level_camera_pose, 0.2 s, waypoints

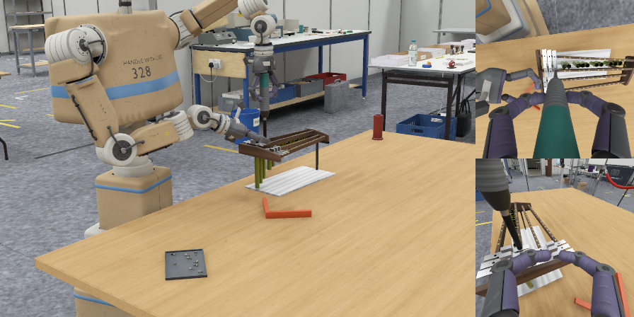R 78 461 1836, 85 42 33, 37 0 -93, 10, tips 0 -13 130, 0 13 130. L 75 352 1908, 0 100 0, 71 0 71, 24, tips 0 22 129, 0 -19 129. Base. Camera 640, -1 27 96, 100 3 0
R519615709585542533537500407010t500500500i500500500 L519588727500600500571500571024t500500500i500500500 B500500500

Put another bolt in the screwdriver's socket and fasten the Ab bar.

R520615709585542533537500407010 L519590727500600500571500571009t500486494i500521489
